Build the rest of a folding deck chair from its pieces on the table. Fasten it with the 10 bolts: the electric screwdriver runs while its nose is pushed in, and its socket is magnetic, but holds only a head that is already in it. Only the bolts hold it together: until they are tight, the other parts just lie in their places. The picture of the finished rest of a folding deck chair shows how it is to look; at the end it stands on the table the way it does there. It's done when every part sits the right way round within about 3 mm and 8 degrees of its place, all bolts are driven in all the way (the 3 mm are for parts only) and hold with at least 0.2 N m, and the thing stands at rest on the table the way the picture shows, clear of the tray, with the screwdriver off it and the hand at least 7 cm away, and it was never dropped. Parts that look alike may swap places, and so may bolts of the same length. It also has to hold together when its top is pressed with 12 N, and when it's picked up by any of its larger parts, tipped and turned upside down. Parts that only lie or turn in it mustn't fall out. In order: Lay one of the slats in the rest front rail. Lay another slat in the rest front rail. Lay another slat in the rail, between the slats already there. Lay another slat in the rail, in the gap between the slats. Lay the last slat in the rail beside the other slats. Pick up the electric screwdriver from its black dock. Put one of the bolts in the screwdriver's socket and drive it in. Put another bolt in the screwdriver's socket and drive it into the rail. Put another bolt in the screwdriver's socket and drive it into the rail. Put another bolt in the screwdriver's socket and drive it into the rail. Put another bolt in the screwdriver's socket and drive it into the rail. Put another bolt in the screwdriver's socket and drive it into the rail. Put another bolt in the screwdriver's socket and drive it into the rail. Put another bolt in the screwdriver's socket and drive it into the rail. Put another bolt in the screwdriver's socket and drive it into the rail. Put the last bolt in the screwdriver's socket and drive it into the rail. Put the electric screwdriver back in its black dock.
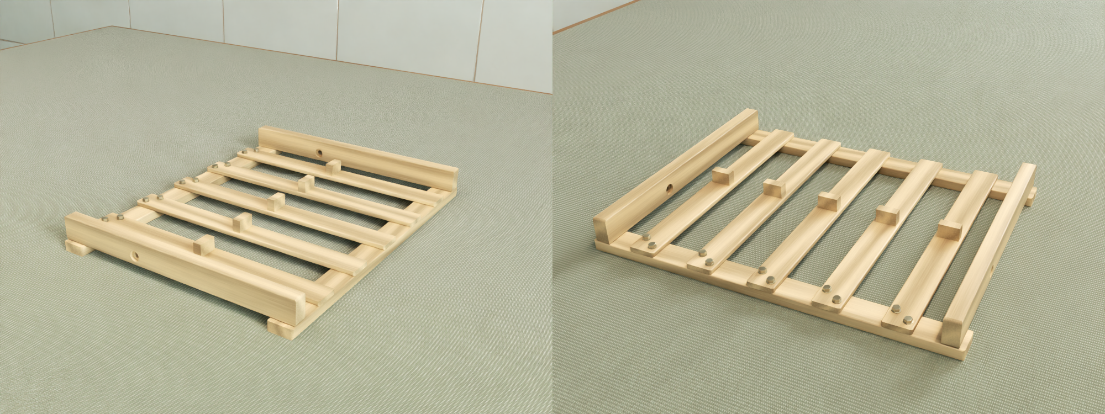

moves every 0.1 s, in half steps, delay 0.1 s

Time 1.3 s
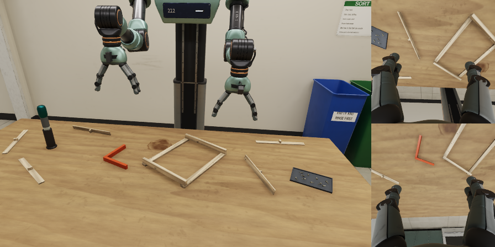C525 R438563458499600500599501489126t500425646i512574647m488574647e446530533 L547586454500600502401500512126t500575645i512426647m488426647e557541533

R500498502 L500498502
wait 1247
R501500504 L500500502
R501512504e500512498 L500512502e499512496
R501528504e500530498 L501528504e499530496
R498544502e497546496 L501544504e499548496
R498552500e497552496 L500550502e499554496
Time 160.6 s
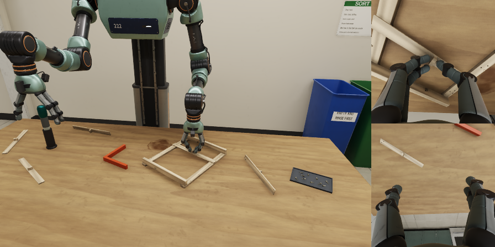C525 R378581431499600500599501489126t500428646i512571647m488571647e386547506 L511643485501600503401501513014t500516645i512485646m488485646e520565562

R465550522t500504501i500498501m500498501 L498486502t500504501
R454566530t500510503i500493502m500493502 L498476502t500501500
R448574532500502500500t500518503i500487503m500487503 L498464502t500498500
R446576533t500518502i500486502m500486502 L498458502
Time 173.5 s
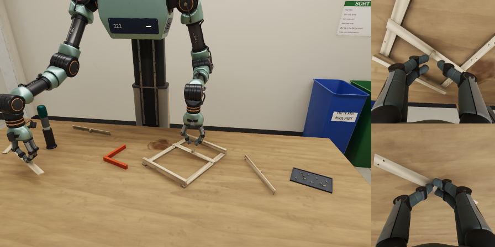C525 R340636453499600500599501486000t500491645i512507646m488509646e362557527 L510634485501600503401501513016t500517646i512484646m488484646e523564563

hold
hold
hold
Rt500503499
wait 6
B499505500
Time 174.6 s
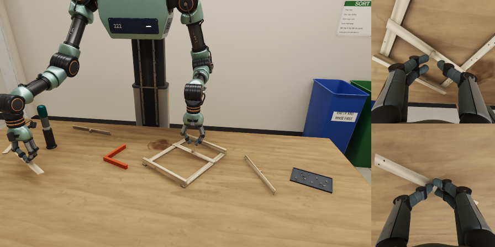C525 R340636453499600500599501486000t500491645i512507646m488509646e362557527 L510634485501600503401501513016t500517646i512484646m488484646e523564563

B498513500
B497523500
B496533500
L508502501 B494543500
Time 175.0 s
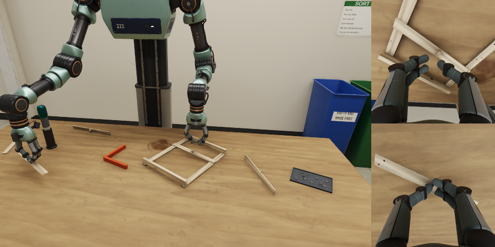C525 R346636453500600500599500486000t500491645i512507646m488509646e366557527 L516633486501600503401501513016t500517646i512484646m488484646e528564563

B492551500
B492556500
B491563500
B490568500
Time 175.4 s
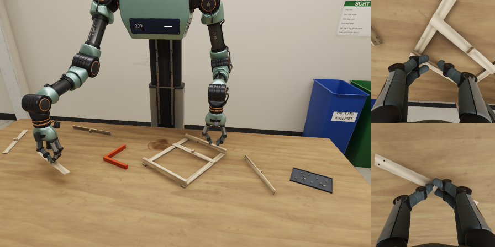C525 R368636453500600500599500486000t500491645i512507646m488509646e386557528 L538634486501600503401501513016t500517646i512484646m488484646e547564563

B490571500
B490571500
B490571500
B489572500
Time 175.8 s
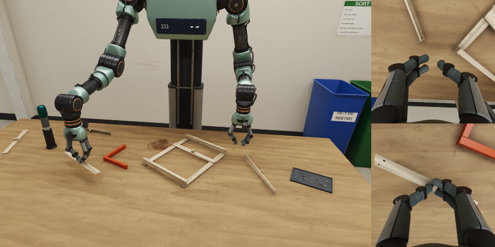C525 R394635454499600500599501486000t500491645i512507646m488509646e415557528 L564634486501600503401500513016t500517646i512484646m488484646e576564564

B490569500
B491565500
B492560500
B492554499
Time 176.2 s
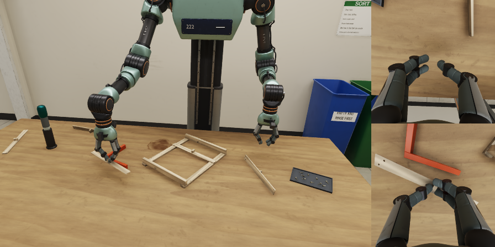C525 R426635454499600500599501486000t500491645i512507646m488509646e443557528 L596634487501600503401500513016t500517646i512484646m488484646e605564564

B493546500
B495538500
B496529500
Rm500495498 B497519500
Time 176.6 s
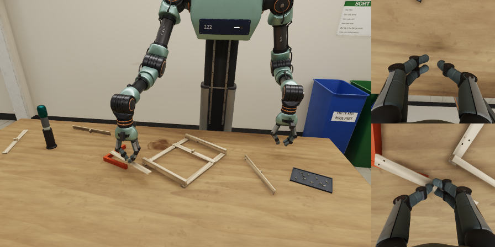C525 R444635454499600500599501486000t500491645i512507646m488509646e463557529 L614634487501600503401500513016t500517646i512484646m488484646e625564564

B499508500
R494500503500500498500
hold
hold
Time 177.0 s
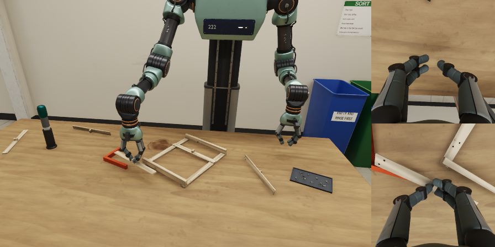C525 R447636455500600500599500486000t500491645i512507646m488509646e468557529 L617634487501600503401501513016t500517646i512484646m488484646e630564564

hold
hold
R504496501
hold
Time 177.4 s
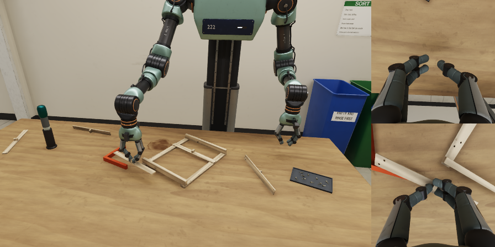C525 R447636455500600500599500486000t500491645i512507646m488509646e468557529 L617634487501600503401501513016t500517646i512484646m488484646e630564564

hold
hold
hold
hold
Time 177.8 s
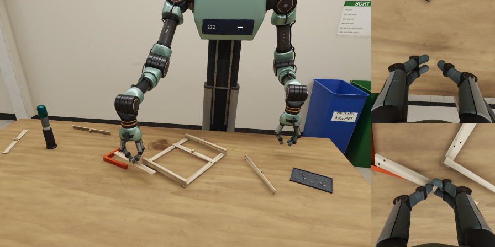C525 R447636454500600500599500486000t500491645i512507646m488509646e468557529 L617634487501600503401501513016t500517646i512484646m488484646e630564564

hold
hold
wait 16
Rt500504498
hold
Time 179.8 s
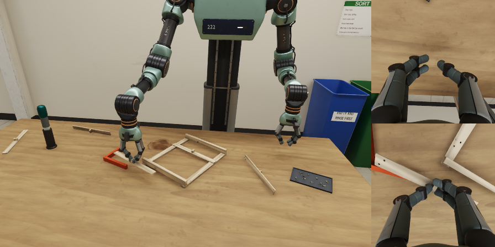C525 R447636454500600500599500486000t500491645i512507646m488509646e468557529 L617634487501600503401501513016t500517646i512484646m488484646e630564564

hold
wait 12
Ri500498499
hold
hold
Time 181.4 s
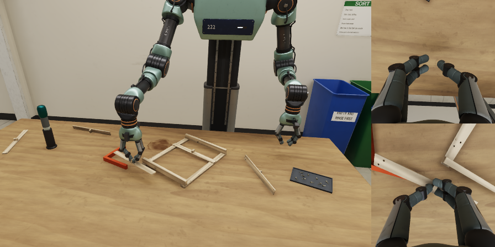C525 R447636454500600500599500486000t500491645i512507646m488509646e468557529 L617634487501600503401501513016t500517646i512484646m488484646e630564564

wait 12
Rt500503499
hold
hold
Rt500504499
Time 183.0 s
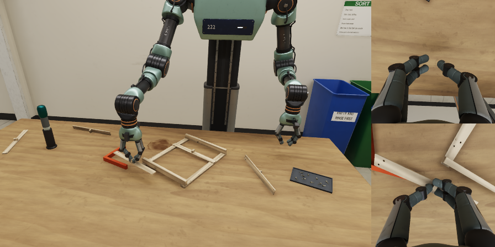C525 R447636454500600500599500486000t500491645i512507646m488509646e468557529 L617634487501600503401501513016t500517646i512484646m488484646e630564564

hold
hold
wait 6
Rt500504498
hold
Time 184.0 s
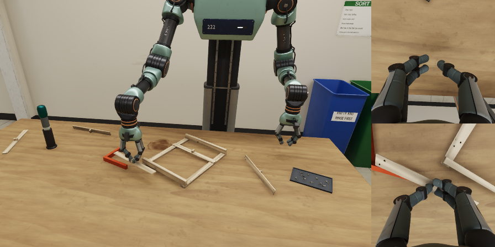C525 R447636454500600500599500486000t500491645i512507646m488509646e468557529 L617634487501600503401501513016t500517646i512484646m488484646e630564564

hold
hold
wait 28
Ri500499500
hold
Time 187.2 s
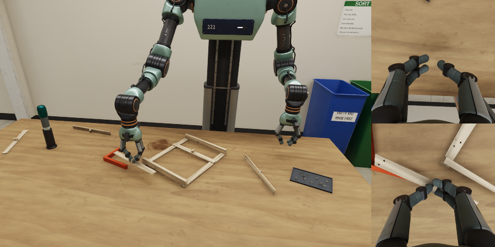C525 R447636454500600500599500486000t500491645i512507646m488509646e468557529 L617634487501600503401501513016t500517646i512484646m488484646e630564564

hold
Ri500498499
hold
hold
